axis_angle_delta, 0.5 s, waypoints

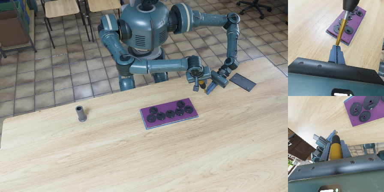R 437 175 225, -17 47 -87, -33 -85 -40, 30. L 407 262 84, 26 -70 -66, -94 -34 0, 2. Base. Camera 1074 -352 1031, -61 20 -77, 31 95 1

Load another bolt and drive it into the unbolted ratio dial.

right position: 0.0 0.0 -0.1; rotation: -0.09 0.55 -0.83 1.6; gripper: 0.0
left position: 0.0 0.1 0.1; rotation: -0.90 -0.42 -0.09 0.4; gripper: 0.0
base: 0.0 0.0 0.0
